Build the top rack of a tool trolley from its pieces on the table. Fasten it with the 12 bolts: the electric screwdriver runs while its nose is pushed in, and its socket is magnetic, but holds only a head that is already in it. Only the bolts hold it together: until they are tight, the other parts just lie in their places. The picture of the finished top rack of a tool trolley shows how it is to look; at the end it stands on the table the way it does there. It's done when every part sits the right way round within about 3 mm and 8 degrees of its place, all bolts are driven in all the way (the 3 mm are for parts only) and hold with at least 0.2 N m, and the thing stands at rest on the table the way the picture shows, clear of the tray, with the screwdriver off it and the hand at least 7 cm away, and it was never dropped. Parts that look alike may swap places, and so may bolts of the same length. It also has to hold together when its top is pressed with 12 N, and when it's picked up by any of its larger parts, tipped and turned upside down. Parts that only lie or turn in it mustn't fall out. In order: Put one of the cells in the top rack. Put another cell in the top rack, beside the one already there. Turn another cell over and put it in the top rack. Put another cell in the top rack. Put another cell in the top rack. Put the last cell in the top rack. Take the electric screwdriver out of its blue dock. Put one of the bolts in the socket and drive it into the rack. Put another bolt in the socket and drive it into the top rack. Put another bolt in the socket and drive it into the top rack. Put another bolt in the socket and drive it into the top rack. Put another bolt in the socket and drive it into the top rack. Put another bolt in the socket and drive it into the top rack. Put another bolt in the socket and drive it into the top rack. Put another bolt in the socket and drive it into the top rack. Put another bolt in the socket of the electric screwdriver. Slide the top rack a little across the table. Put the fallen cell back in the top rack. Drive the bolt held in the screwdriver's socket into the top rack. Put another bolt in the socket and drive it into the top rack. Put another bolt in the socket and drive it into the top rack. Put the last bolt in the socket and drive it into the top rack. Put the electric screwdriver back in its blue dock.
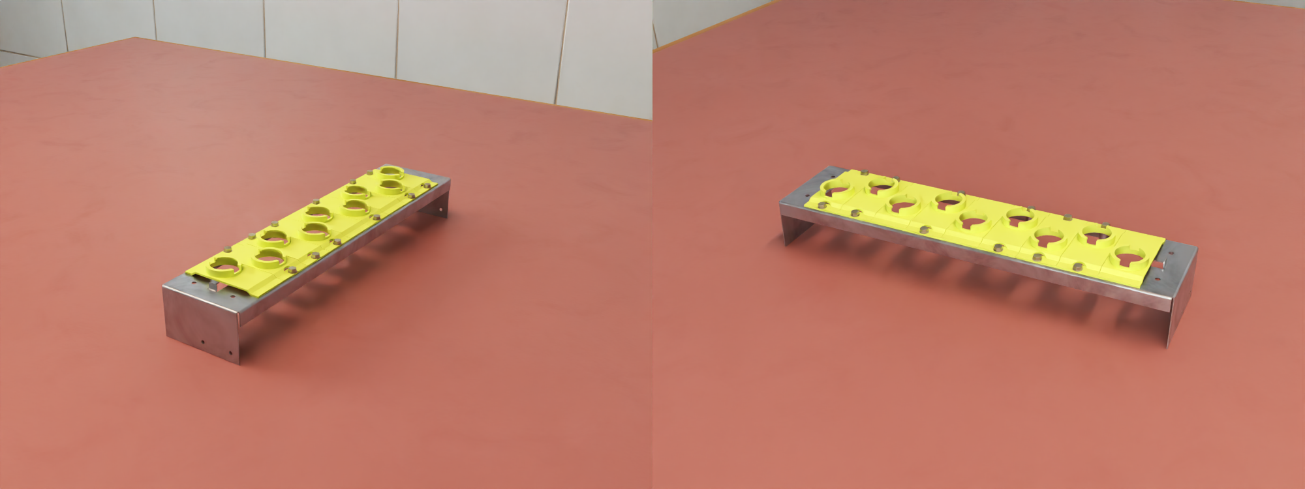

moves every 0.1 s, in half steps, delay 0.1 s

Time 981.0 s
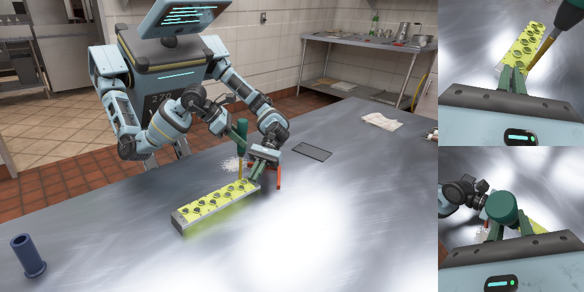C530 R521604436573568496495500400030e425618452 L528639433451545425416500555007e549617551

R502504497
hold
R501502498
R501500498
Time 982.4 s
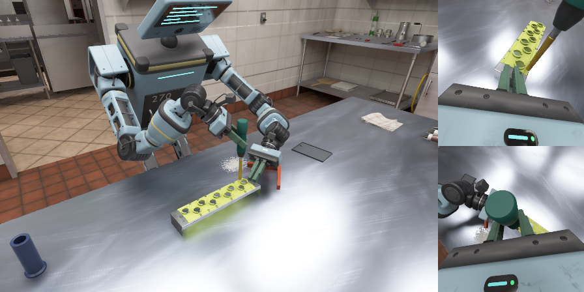C530 R521605436573568497495500400030e424618452 L528639433451545425416500555007e549617551

R503500499
hold
hold
hold
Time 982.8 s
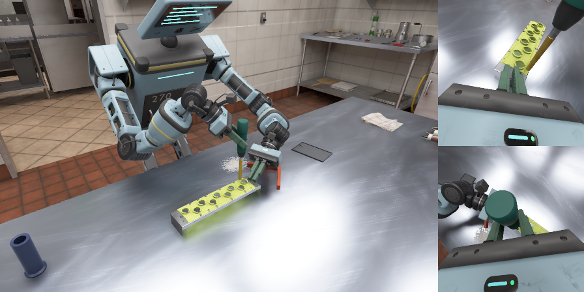C530 R521605436573569497495500400030e425618452 L528639433451545425416500555007e549617551

hold
R500500500
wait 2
Re487490484
hold
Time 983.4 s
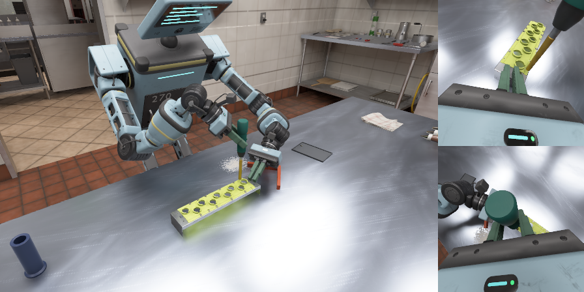C530 R521605436573569496495500400030e425618452 L528639433451545425416500555007e549617551

hold
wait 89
L499510502
L499508502
L499502502
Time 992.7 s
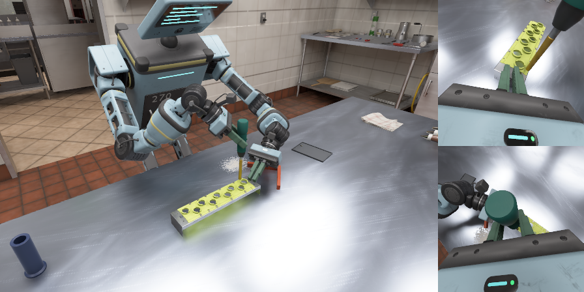C530 R521605436573569496495500400030e423617450 L527639433451545425416500555007e549617551

L500498500504500498493
L501492498
L499488494
L497492491
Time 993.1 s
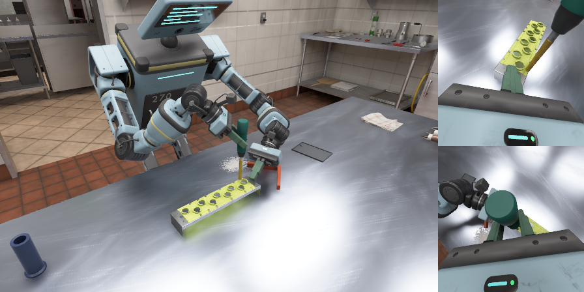C530 R521605436573569497495500400030e423617450 L527638433452547426416500555000e549616551

L496498485
L496500481
L494498479
L495500482
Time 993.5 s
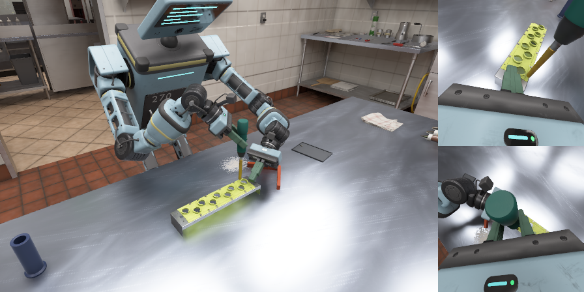C530 R521605436573569497495500400030e423617450 L526637429451547426416500555000e548615547

L497504486
L498508492
L499508497
L500508500
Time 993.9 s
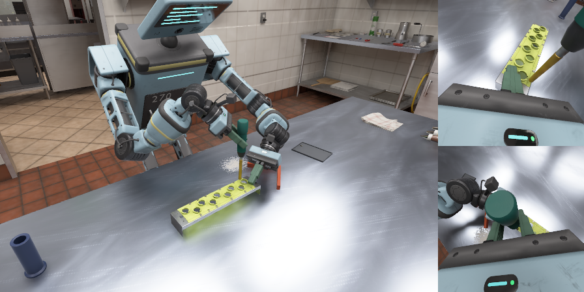C530 R521605436573569497495500400030e423617450 L526638427451547426416500555000e546614544

L500508500
L499510502
L499510502
hold
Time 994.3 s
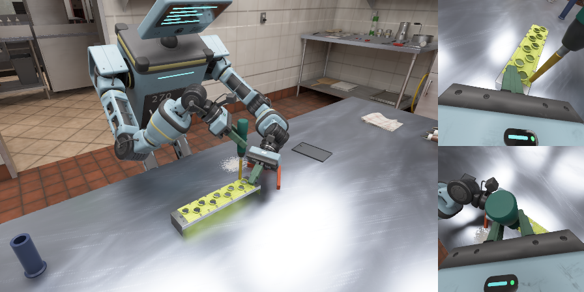C530 R521605436573569497495500400030e423617450 L526638426451546426416500555000e546615544

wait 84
L500512500
L500514500
hold
hold
hold
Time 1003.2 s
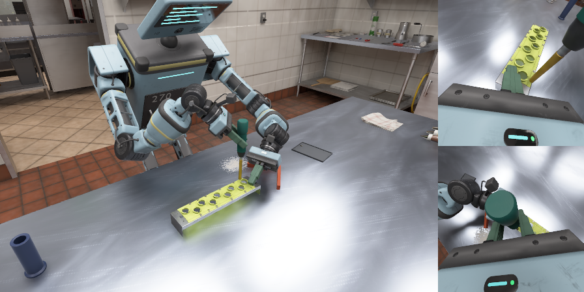C530 R521605436573569496495500400030e423617450 L526638426451545425416500555000e546615544

L501514503503500499500
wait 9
R501504498
R501508498
R501510498
R501510498
R501510498
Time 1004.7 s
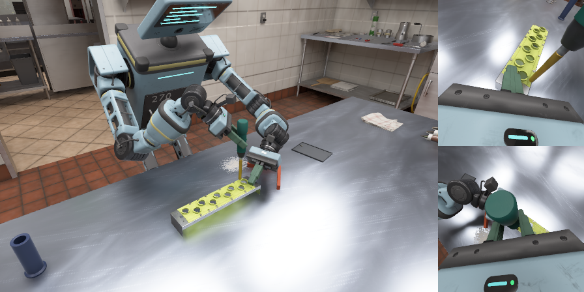C530 R521605436573568496495500400030e423617450 L526638427451545425416500555000e546615544

hold
R501510498 L500514500
hold
R501510498
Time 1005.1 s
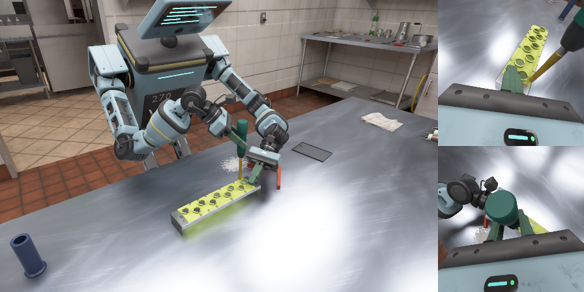C530 R521605436573568496495500400030e423617450 L526638426451545425416500555000e546615544

R501512498
hold
hold
hold
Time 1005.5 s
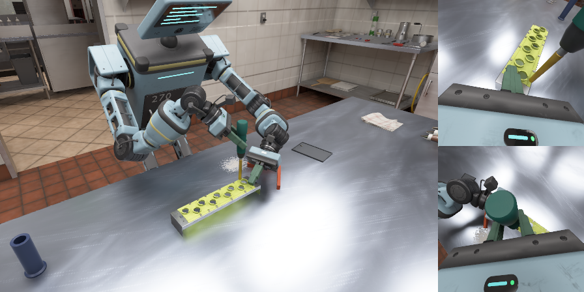C530 R521605436573568496495500400030e422617450 L526638426451545425416500555000e546615544

hold
hold
hold
R501512498
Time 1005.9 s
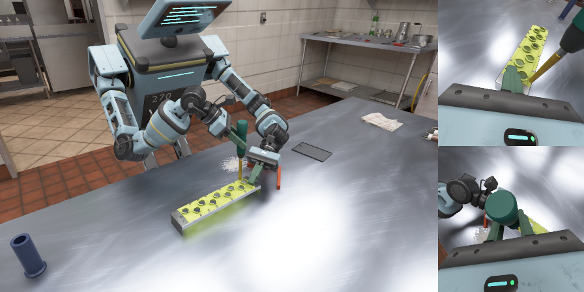C530 R521606436573568496495500400030e422617450 L526638426451545425416500555000e546615544

hold
hold
hold
hold
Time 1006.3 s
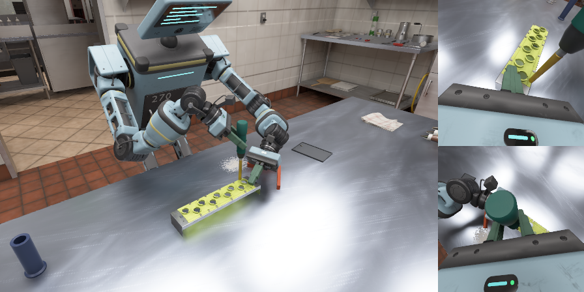C530 R521606436573568496495500400030e422618450 L526638426451545425416500555000e546615544

hold
hold
R501512498
hold
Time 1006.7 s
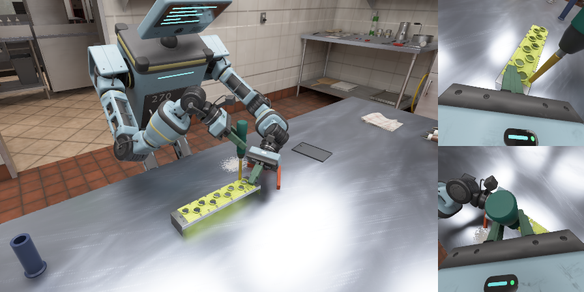C530 R521606436573568496495500400030e422618450 L526638426451545425416500555000e546615544

hold
hold
hold
R504512498
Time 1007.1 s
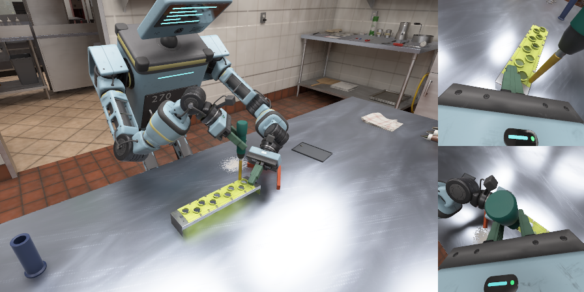C530 R520606436573568496495500400030e422618450 L526638426451545425416500555000e546615544

hold
R501510498
hold
R501512498
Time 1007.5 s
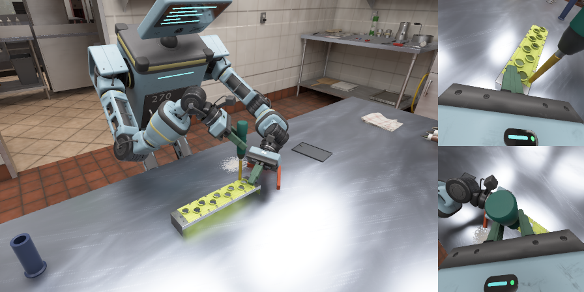C530 R521606436573568497496500400030e422618450 L526638426451545425416500555000e546615544

hold
hold
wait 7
Re489494491
hold
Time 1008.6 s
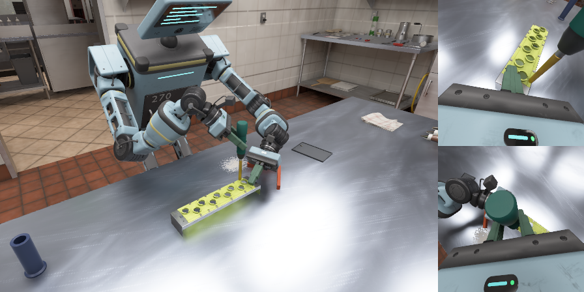C530 R521606436573568496495500400030e422618450 L526638426451545425416500555000e546615544

hold
hold
hold
hold
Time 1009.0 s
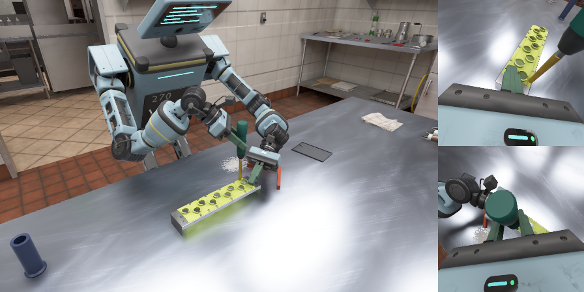C530 R521606436573568496495500400030e421617449 L526638426451545425416500555000e546615544

hold
hold
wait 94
R502510497
R502508497
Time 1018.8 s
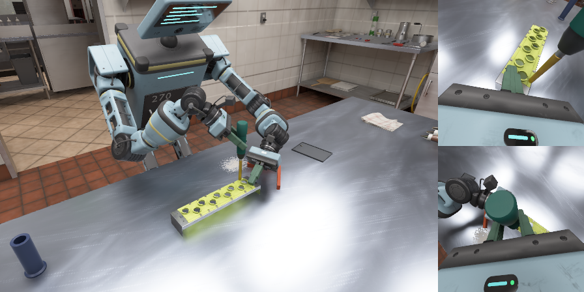C530 R521606436573568496495500400030e421617449 L526638426451545425416500555000e546615544

R501504498
R501500498
R501494498
R501486498
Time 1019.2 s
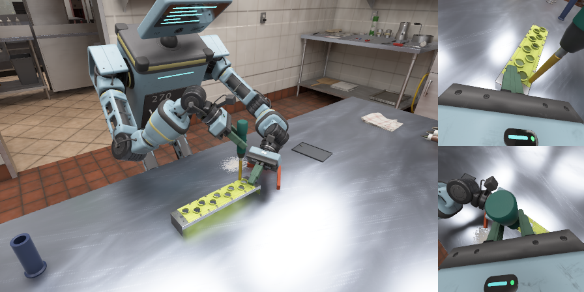C530 R521605436573568497495500400030e421616449 L526638426451545425416500555000e546615544

R501472498
R500460500
R500462500 L501510503
R500464500 L501504506
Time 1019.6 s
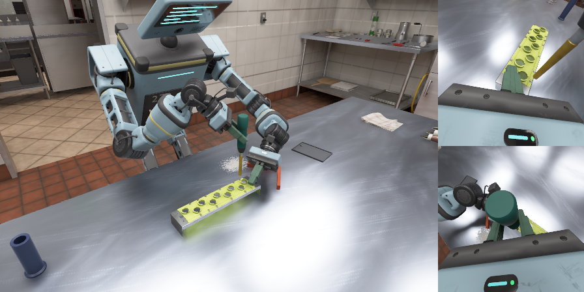C530 R521599436573569497495500400030e423613448 L526638426451545425416500555000e546615544

R501472498 L505494511
R500480500 L511480517
L517468526
R499496502 L522464536502500501514
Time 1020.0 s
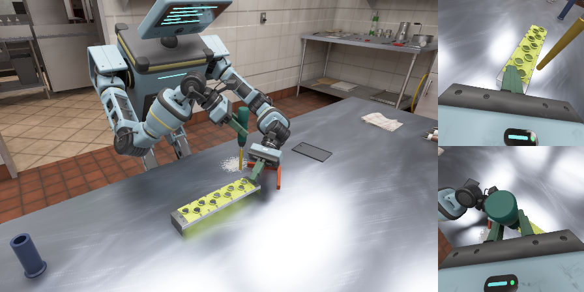C530 R521594436573569497495500400030e425609446 L527635429452546426416500555000e548614546

L533470548507498500509
L544476560516496498500
L553490572527494496500e544462549
L558502579537494496500
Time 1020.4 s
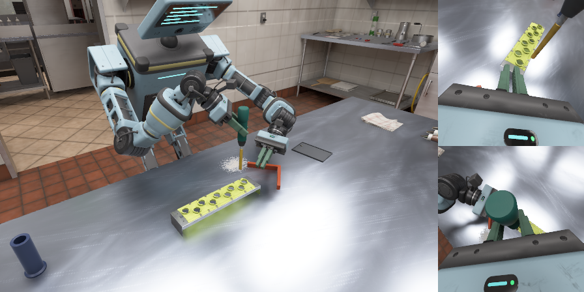C530 R521594436573569497495500400030e425609446 L536630441454553429415496552008e555611555

L562510584541492496500
L565516587544488496500
L567518588546486492500
L569516587546486492500e523456527
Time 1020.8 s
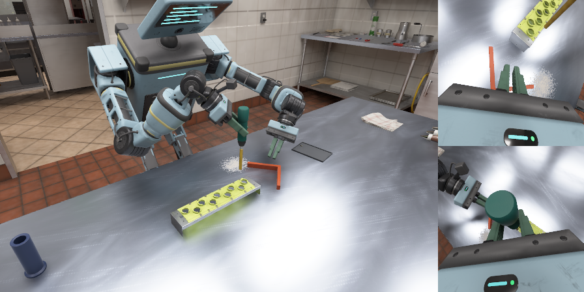C530 R521594436573569497495500400030e425609446 L550632459462575446411485542008e563602565

L566514585544486491500
L563514583541486489500
L563514585541486489500
L565512589542484487500
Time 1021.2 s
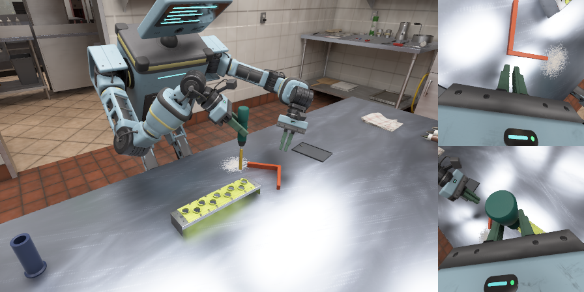C530 R521594436573569497495500400030e425609446 L564635478473591469405481526008e567594571

L568510589542482484500
L567512590542482484500e511474517
L567510590540482483500
L567508590538482482500
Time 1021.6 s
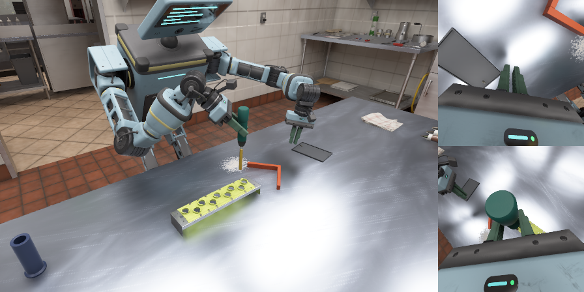C530 R521595436573569497495500400030e425609446 L579638498486599496401486507008e570589575

L557512577533484483500
L545522562527488484500
L530530542519492489500
L517534526512496493500
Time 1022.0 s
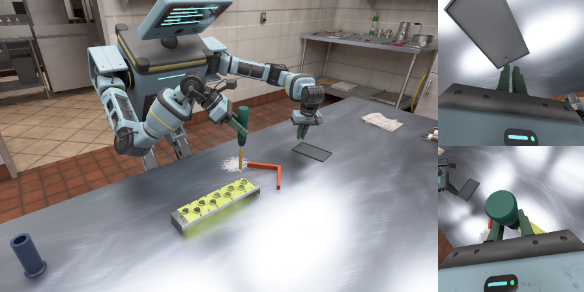C530 R521594436573569497495500400030e426610446 L591641514497598517400498494008e570587578

L508530513
L503522502
L500512500500500500500
hold
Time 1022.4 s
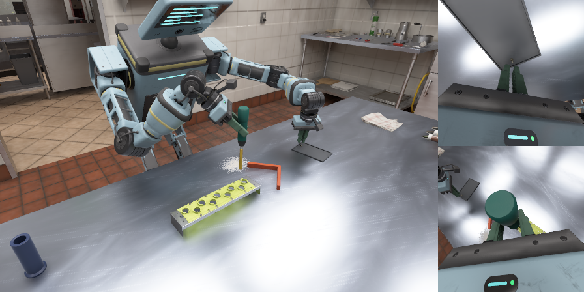C530 R521594436573569497495500400030e426610446 L593647516499598521400500493008e570589578

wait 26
L500502500500500500492
L503502499500510500500e500492500
L504502501500524500500
L506502502500538500500
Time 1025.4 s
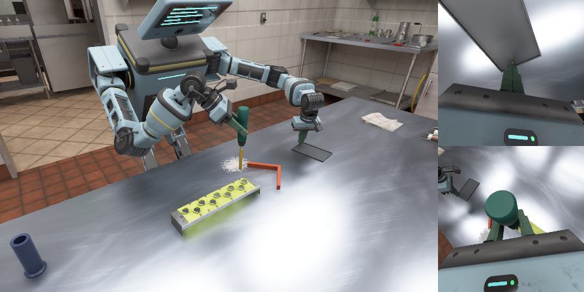C530 R521594436573569497495500400030e425609446 L593647516499598521400500496000e570588578

L508506503500550500500
L509506501500542500500
L506508502500522500500
L502508501500508500500
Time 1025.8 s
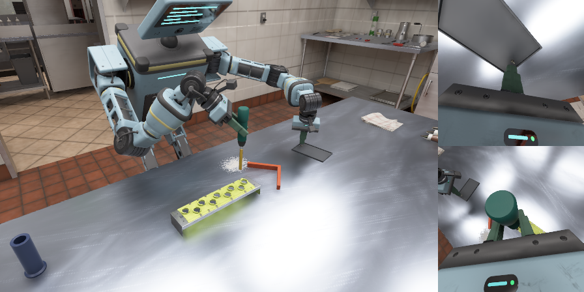C530 R521594436573569497495500400030e425609446 L594648516505598520404500527000e570588579

L500506500
L498502496
L497500491
L496498485
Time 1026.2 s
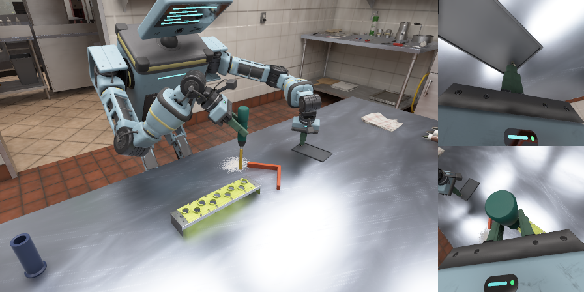C530 R521594436573569497495500400030e425609446 L595650516506598520405500531000e570588579

L495500482
L493500481
L493500481
L494500484
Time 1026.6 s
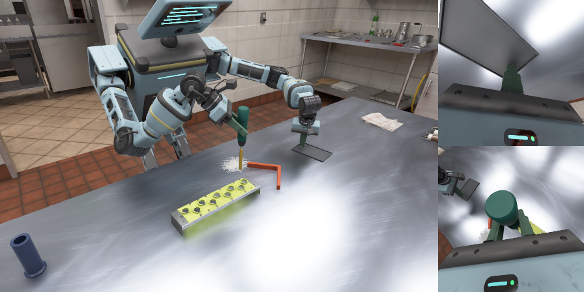C530 R521594436573569497495500400030e425609446 L593650512506598520405500531000e570589576

L496500488500500500514
L499496494500500500509
L500490500
L501488506
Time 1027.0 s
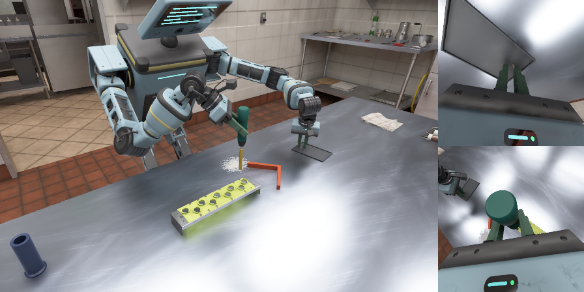C530 R521594436573569497495500400030e425609446 L593649510506598520405500531012e569589573

L502490508
L500494507
hold
hold
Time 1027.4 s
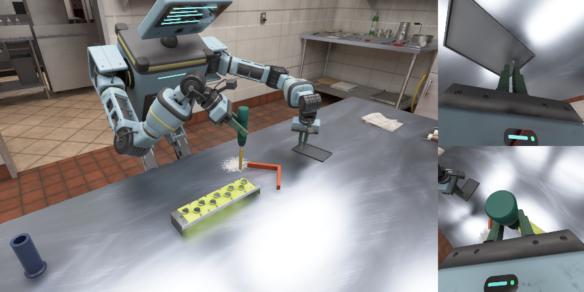C530 R521594436573569497495500400030e425609446 L593647511506598520405500531008e570588574

hold
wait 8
L500500500501492498500
L497502501503482499500
L494506501507470500500e497498483
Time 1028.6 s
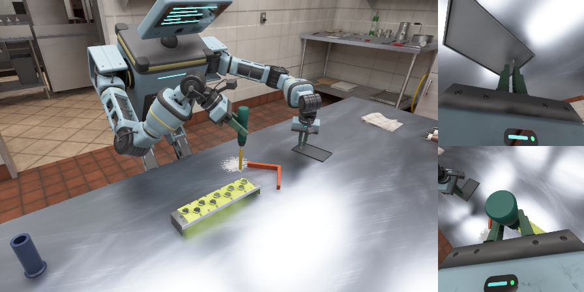C530 R521594436573569497495500400030e425609446 L593647511506598520404500528008e569588574

L493508503510460499500
L494508501508466498500
L497512501504482498500
L499510497
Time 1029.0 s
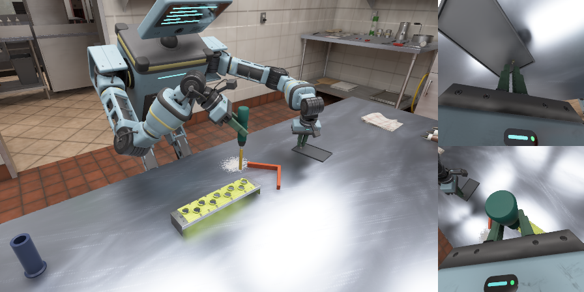C530 R521594436573569497495500400030e425609446 L592649511501596527400500504008e569589570

L499506497
hold
hold
hold
hold
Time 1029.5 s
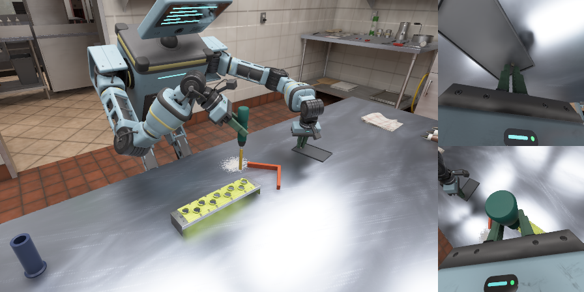C530 R521594436573569497495500400030e425609446 L591650511501596527400500501008e568590569

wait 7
L500502500
L500502500500500500503
L500502500500500500503
L500502500500500500503
L500502500500500500503
L500502500500500500503
L500502500500500500496
hold
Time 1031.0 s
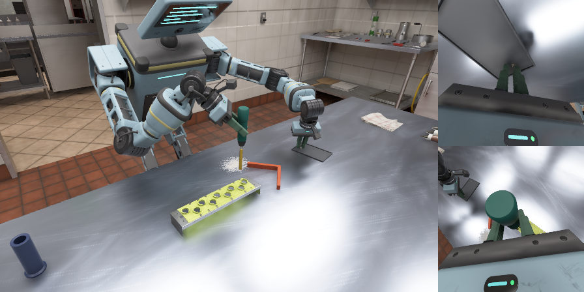C530 R521594436573569497495500400030e425609446 L591650511501596527400500501011e568590569

hold
L502502501500500500495
hold
hold
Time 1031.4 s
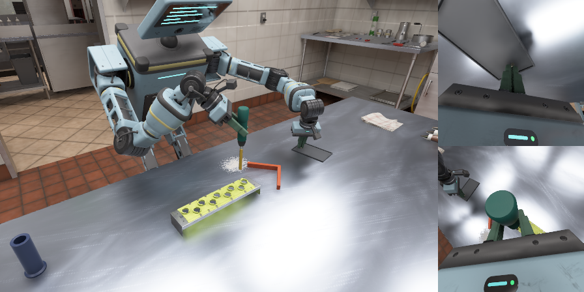C530 R521594436573569497495500400030e425609446 L591650511500596527400500501002e568590569

L499502502
hold
hold
hold
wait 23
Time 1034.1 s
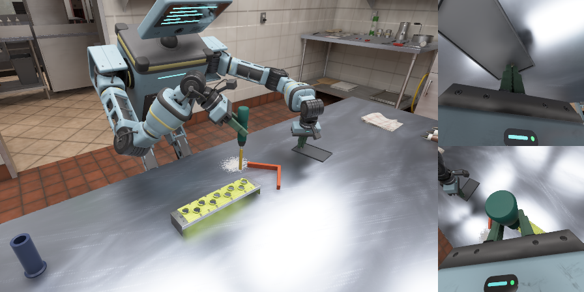C530 R521594436573569497495500400030e425609446 L591650511501596527400500501002e568590569

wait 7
R500498500500502500500
R502498497502508501500 L500496500
R508500496501514503500 L500486500
R512502493501526503500 L496470495497500501500
R517502489499540504500 L489458488495502504500
